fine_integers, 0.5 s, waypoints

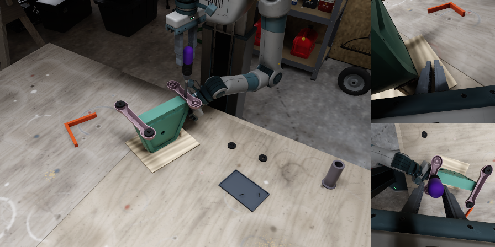R 459 115 355, 0 -2 -100, 98 -21 0, 45. L 486 27 22, 63 -54 -56, -66 -75 0, 8. Base. Camera 1257 616 976, -61 -38 -70, -53 85 0
45856,11453,35481,24302,19681,-238,4454,48584,2726,2221,23599,-8857,12552,787,0,0,0

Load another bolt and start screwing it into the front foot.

46008,11475,35239,24401,19764,-3,11246,48307,2845,-293,24090,-9035,11785,899,4,1,0
